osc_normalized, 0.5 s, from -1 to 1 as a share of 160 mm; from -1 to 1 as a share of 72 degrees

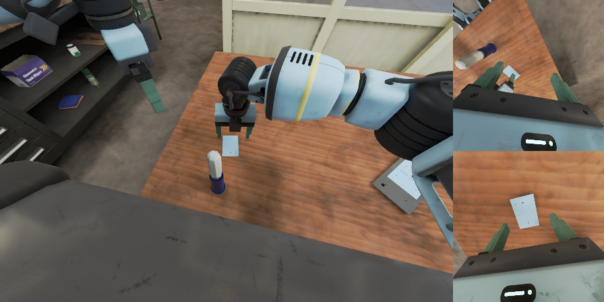R 513 63 836, 7 2 -100, 21 -98 -1, 84. L 435 239 1031, 0 0 -100, 70 71 0, 98. Base. Camera 199 15 1241, 51 12 -85, 22 -97 0

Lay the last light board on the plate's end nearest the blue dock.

[0.001, 0.050, -0.263, 0.000, 0.000, 0.000, -0.52, 0.000, 0.000, 0.000, 0.000, 0.000, 0.000, -0.78, 0.000, 0.000, 0.000]
